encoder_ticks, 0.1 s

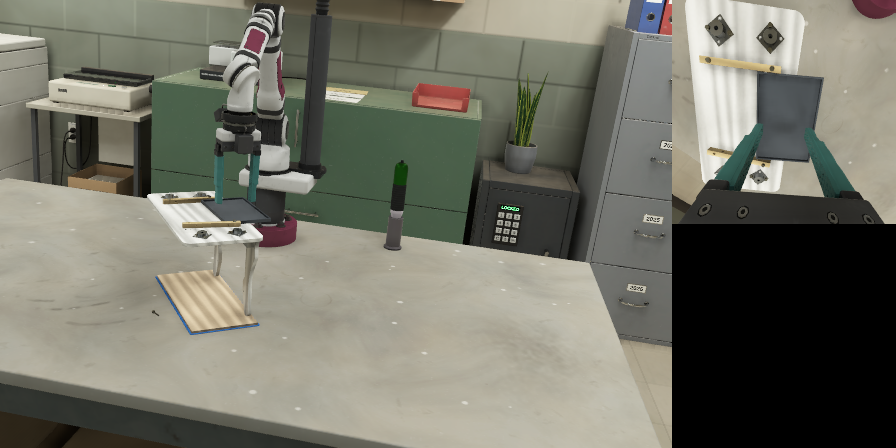R joints -6 20 95 -21 75 -54, 398 42 226, 1 0 -100, -63 78 -1, 60. Camera 1778 473 669, -94 -15 -32, -19 98 9
1982,2276,3132,1814,2903,1429,60

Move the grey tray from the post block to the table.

1981,2272,3143,1808,2907,1429,60
